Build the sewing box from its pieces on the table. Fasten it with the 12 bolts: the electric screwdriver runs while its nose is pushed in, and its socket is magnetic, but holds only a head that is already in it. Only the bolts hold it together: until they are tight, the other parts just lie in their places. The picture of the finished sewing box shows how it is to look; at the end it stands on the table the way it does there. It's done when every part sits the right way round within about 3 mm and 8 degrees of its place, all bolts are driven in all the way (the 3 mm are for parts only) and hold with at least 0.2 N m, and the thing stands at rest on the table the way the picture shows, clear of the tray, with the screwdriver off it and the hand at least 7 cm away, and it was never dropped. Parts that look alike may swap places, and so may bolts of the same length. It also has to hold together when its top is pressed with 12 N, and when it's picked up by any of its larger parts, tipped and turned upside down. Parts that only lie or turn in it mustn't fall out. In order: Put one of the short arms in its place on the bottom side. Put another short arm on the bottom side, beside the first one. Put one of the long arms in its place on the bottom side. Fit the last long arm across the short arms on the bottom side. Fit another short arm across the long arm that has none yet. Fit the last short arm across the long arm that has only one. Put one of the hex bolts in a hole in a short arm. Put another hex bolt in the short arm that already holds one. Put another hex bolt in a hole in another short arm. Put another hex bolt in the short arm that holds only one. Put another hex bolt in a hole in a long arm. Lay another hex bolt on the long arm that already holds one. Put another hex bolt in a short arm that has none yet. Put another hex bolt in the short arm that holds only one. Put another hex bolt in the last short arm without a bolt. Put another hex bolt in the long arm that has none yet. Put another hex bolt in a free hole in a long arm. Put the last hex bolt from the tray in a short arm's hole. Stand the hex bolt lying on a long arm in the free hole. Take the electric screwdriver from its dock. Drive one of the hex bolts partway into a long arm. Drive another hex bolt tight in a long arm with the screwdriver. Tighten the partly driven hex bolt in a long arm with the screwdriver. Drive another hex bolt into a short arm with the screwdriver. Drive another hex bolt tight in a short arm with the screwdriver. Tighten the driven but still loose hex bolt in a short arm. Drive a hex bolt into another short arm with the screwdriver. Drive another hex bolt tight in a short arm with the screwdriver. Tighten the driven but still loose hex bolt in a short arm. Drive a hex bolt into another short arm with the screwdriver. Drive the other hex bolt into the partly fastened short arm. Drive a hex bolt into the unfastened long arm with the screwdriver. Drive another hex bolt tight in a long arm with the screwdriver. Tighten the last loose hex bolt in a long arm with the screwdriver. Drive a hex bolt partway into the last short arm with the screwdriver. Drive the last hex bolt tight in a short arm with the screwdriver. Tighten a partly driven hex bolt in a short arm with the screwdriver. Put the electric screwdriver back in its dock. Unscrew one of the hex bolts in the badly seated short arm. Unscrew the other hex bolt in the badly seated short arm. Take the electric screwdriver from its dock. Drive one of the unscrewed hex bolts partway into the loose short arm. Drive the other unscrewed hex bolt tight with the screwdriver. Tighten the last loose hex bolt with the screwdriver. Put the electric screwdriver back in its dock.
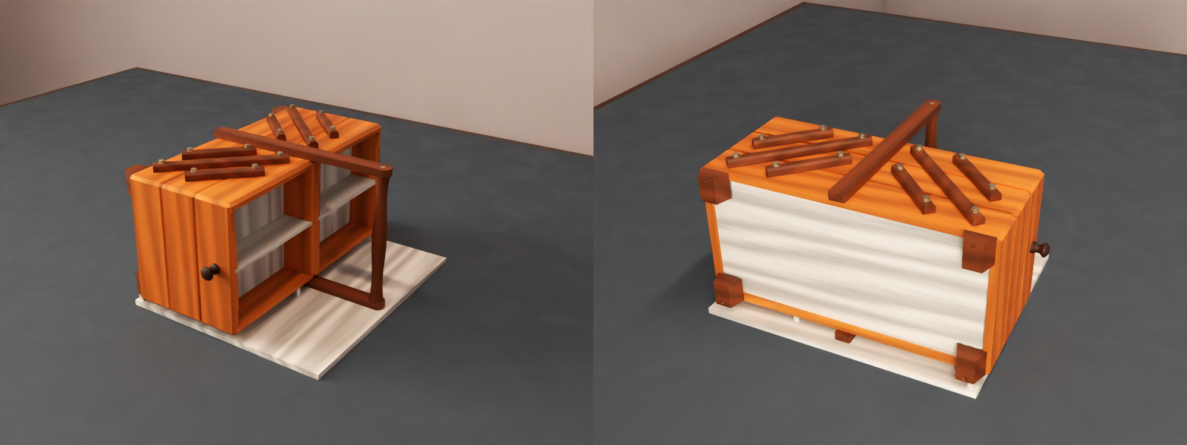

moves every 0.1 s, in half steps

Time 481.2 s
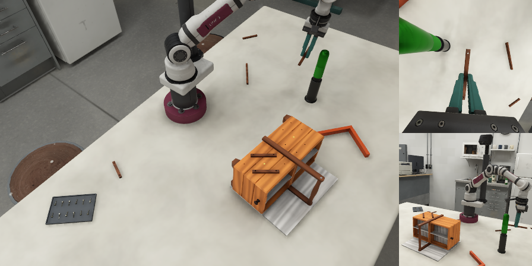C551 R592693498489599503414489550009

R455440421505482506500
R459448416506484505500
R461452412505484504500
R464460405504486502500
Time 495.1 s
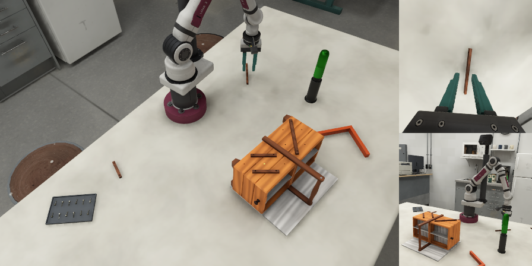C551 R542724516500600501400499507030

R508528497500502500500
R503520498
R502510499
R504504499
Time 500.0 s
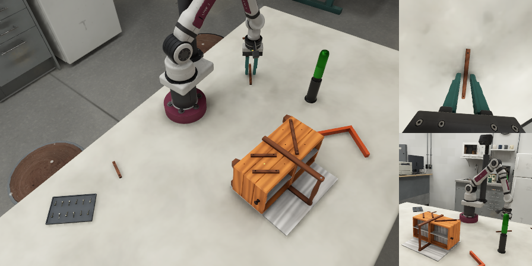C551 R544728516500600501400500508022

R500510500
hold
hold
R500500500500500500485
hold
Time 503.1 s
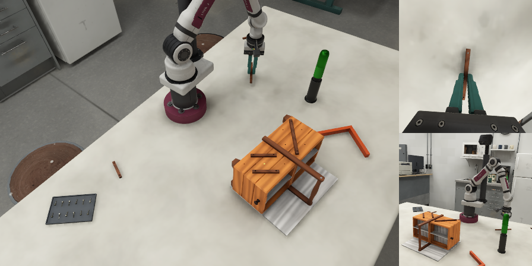C551 R545724512497600501401497515009

R508460443495534516500
R508458425494542519500
R509456417496544518500
R508454413496542515500
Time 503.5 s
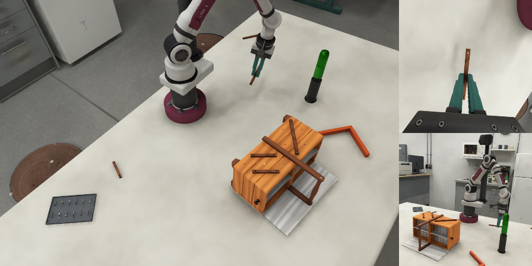C551 R547716499486599501410487540009

R506456407497540512500
R506456399497538510500
R507456401497536507500
R505458405497534507500
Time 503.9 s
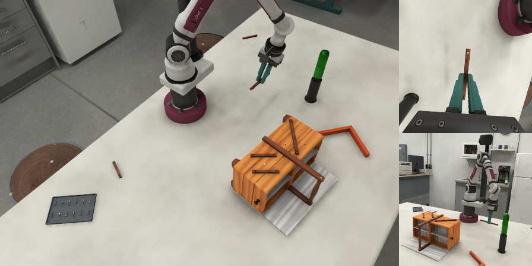C551 R548705476480598507428480567009

R502462407498532504500
R499464410497532502500
R499464407496530501500
R500462401497530500500
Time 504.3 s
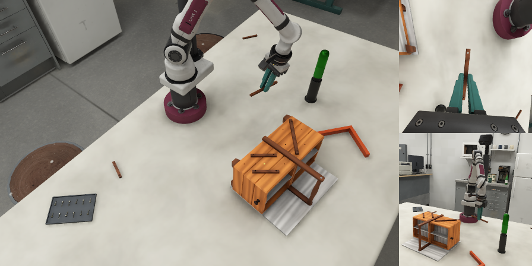C551 R548697457481598512446480582009

R498462398496530498500
R493464399495528496500
R491464403495526496500
R494462406495526496500
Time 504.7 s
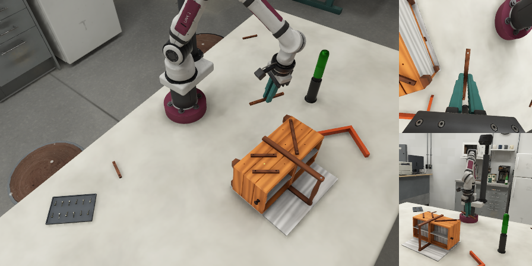C551 R547688436487598514463482591009

R494462406492526496500
R493464404491526494500
R491468405491524494500
R490472404491522494500
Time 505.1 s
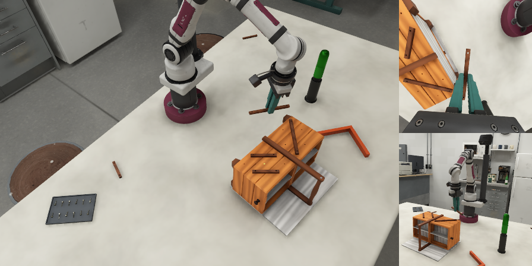C551 R545681416494599512480487597009

R485480400491520494500
R481486398489520495500
R478494395488520494500
R477502393488518497500
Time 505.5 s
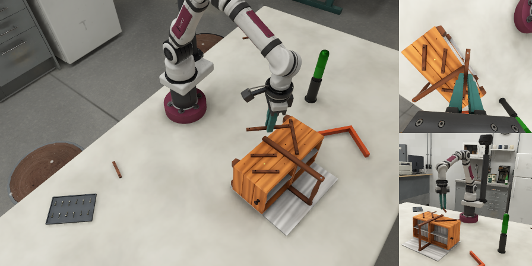C551 R542678397499600507493493599009

R479514399489514498500
R480526408489512498500
R483532426492510499500
R486532446494508499500
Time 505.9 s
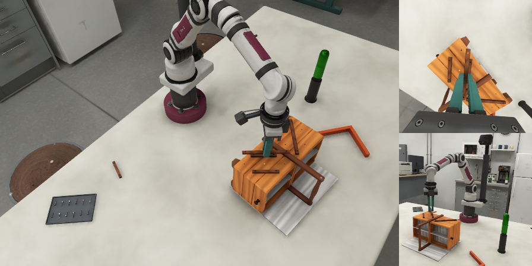C551 R537684377501600502503498600009

R492526469494504499500
R495518484
R500510493
hold
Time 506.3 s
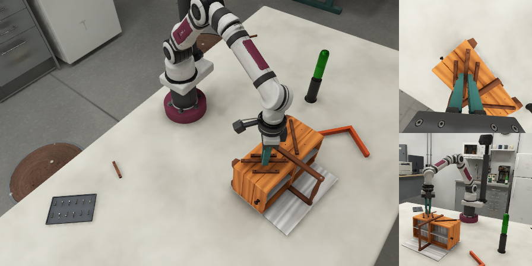C551 R536687374501600500504500600009

R500500500
hold
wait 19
R502504499
R504510499503500500500
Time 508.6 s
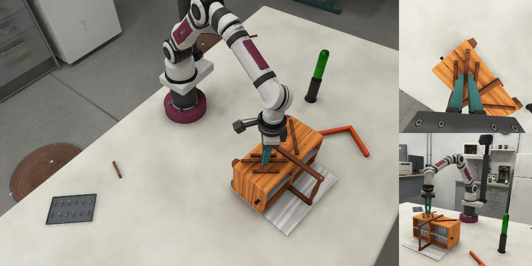C551 R536687374501600500504500600009

R503514500
R503514500
R500512500
R500510500
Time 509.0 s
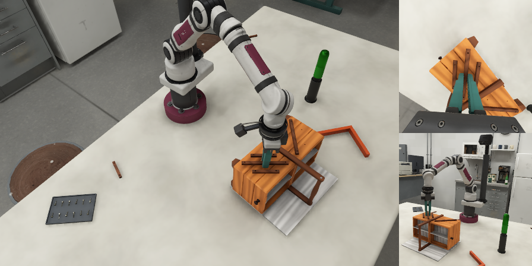C551 R537690374501600501504499600009

hold
hold
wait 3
R500502500500500500514
R500502500500500500507
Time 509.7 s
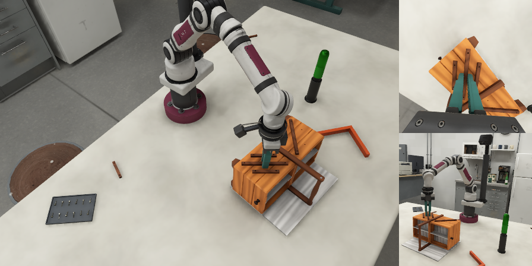C551 R537691374501600501504499600010

hold
hold
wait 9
R500500500
R499496498
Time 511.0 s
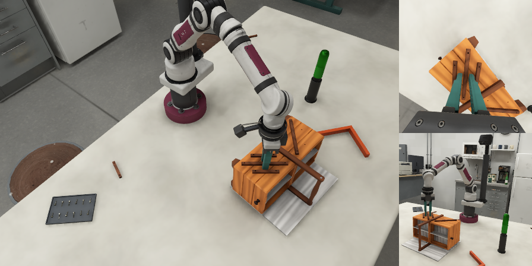C551 R537691374501600501504499600016

R499490498
R499484498500500500514
R493476497500502500500
R483468493497504500500
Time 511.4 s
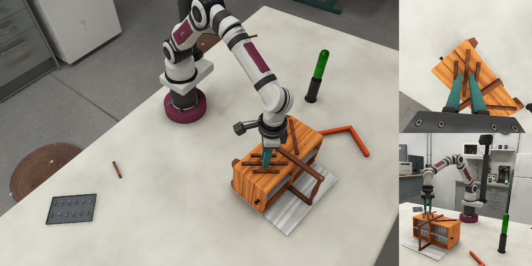C551 R536687374501600501504499600018

R463466487496508498500
R440472479495512496500
R421480476493516497500
R407490474494518499500
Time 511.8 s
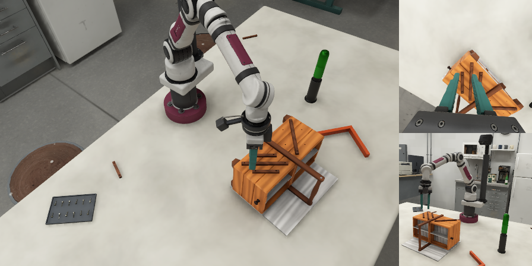C551 R524681370503600496513503599030

R400498474494520499500
R398504475496522501500
R397508481497522502500
R393512486497522502500
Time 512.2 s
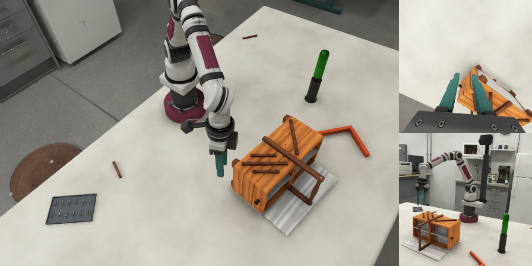C551 R503682365504600493528506596030

R394516493497522502500
R394520500498522504500
R396524506500522503500
R399524511500522503500
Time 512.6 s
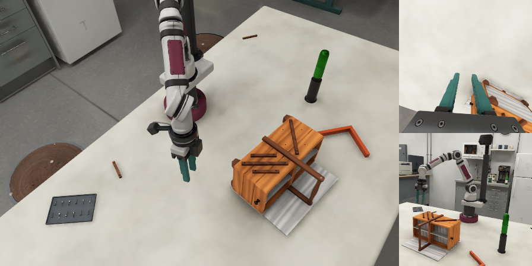C551 R481686364502600491543507590030

R400524518500522503500
R397526525501522504500
R398530529501522504500
R400532533500524503500
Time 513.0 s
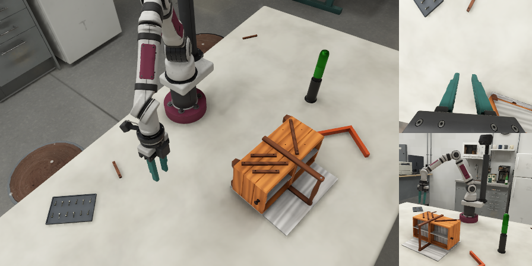C551 R459692369500600490557508582030

R405530536501524502500
R409530541502524503500
R412534546502524503500
R415540549504524502500
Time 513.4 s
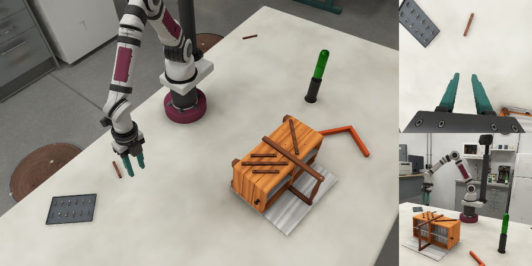C551 R440698378499600491570507571030

R417542553506522501500
R421544555506522501500
R428552554506522501500
R437560556506522498500
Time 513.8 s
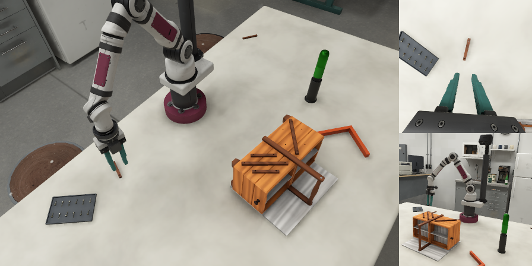C551 R423708389499600494581504558030

R449560549506518498500
R465554537506512498500
R480542527504508499500
R492528516503504500500
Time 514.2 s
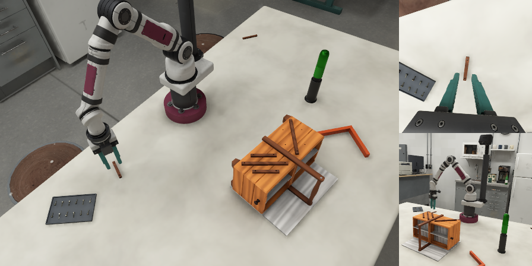C551 R415719397501600498587500550030

R497516507
hold
hold
hold
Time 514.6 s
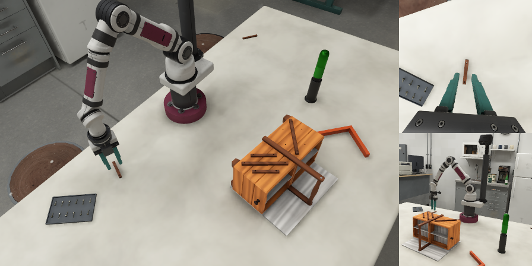C551 R415721398501600499587500550030

hold
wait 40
R500502500
R502508503
R505516504500502500500
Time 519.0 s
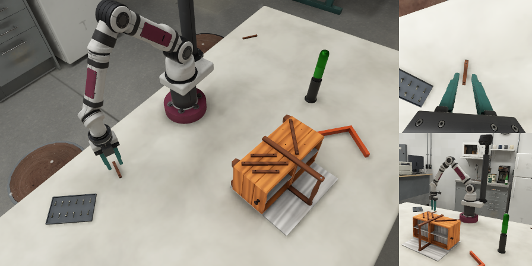C551 R415722398501600499587500550030

R510524503
R510528503500502500500
R506522501
R504514499
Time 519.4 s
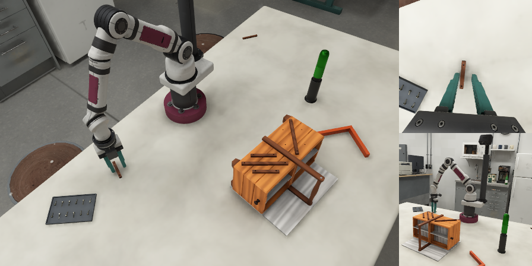C551 R417727399501600499587500549030

R504506502
R506502505
R509498506
R513498508
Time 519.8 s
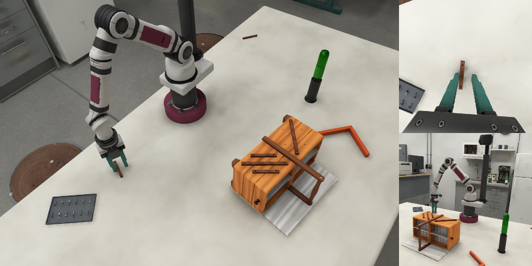C551 R418728400500600499587500549030

R514498509
R514496509
R516498508
R516498508
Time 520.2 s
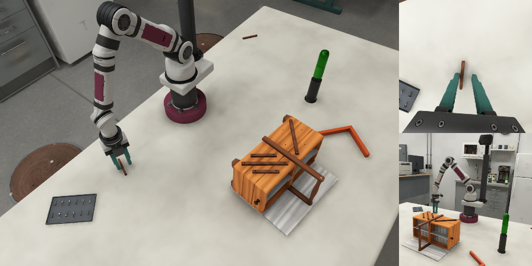C551 R422727402500600499587500549030

R515498507
R514498505
R512498506
R508498504
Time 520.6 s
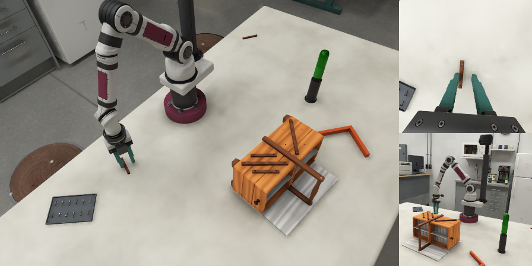C551 R424727403500600498587500549030

R503496500
R499492498
R492488496
R485486493
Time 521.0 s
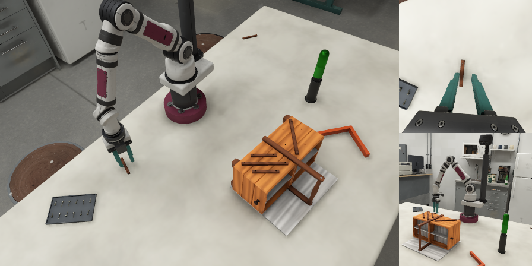C551 R423725402501600499587500549030

R483488490
R484494492
hold
R497498500
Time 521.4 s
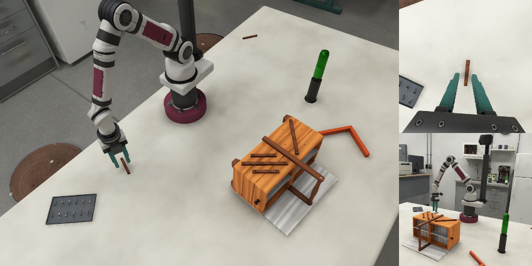C551 R421724401501600499587500549030

hold
R500500500
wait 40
R503506500
R504514502501500502492
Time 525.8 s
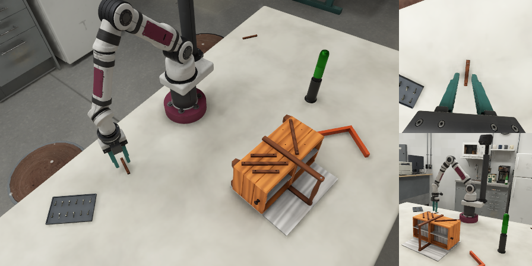C551 R421724401501600499587500549030

R504518502
R501520502
R500518500
R500514500
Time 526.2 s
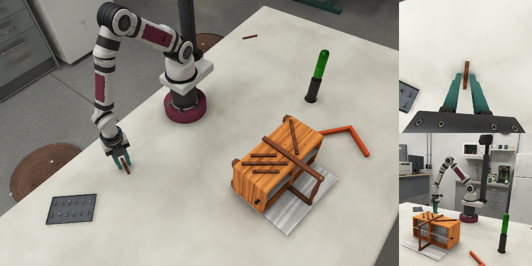C551 R421728401500600499587500549022

hold
hold
R500500500500500500485
hold
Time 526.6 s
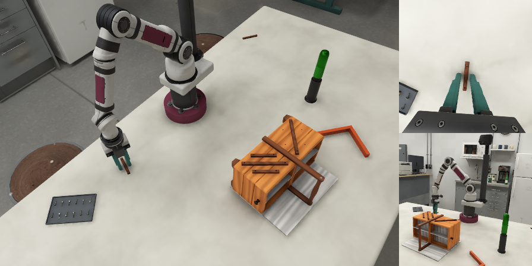C551 R421729401500600499587501549022

hold
hold
hold
hold
R500500500500500500496
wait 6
R502496499
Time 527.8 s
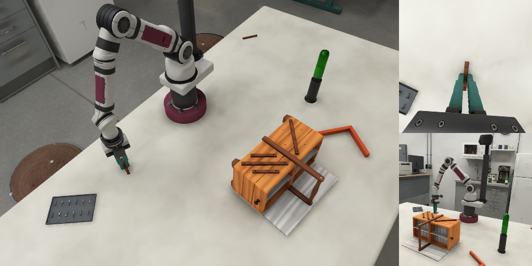C551 R421729401500600499587501549009

R503492500
R503484500500498500500
R505476496500496500500
R516464488498488501500
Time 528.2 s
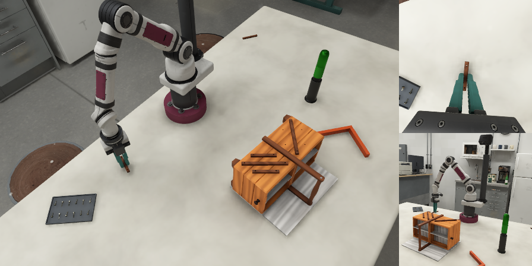C551 R423725401500600499586501551009

R530452483497478502500
R550442476497466502500
R566440472497458500500
R578442468497450500500
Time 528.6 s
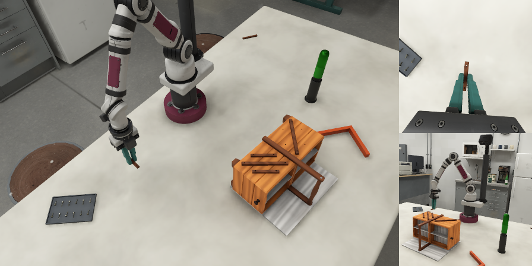C551 R434712396498600496570505571009

R587448470499444498500
R593452472499442498500
R596456475499442498500
R595462478500442500500
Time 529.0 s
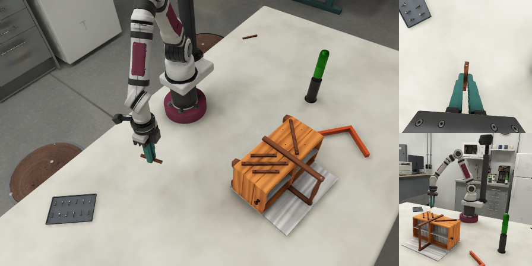C551 R453702390498600495534506594009

R595466478502442499500
R595468481500442497500
R595468485500442497500
R599468487500442497500
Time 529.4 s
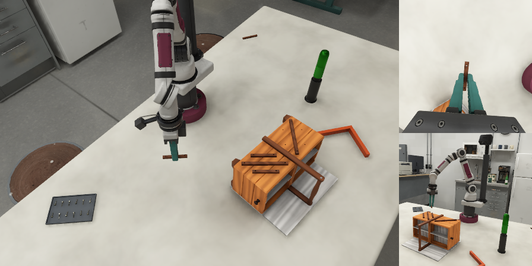C551 R473695386499600495492505600009

R604468487500442497500
R605468488499442498500
R603468495499442498500
R602470498500442497500
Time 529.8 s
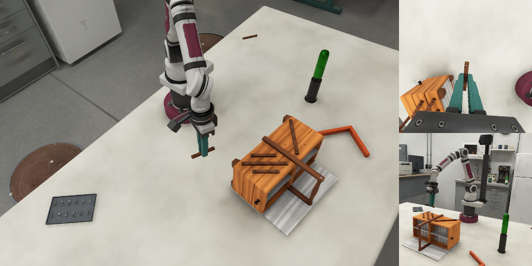C551 R495688384500600494451505587009

R603474499500444497500
R606478503502444499500
R607482509502446499500
R609486518500448497500
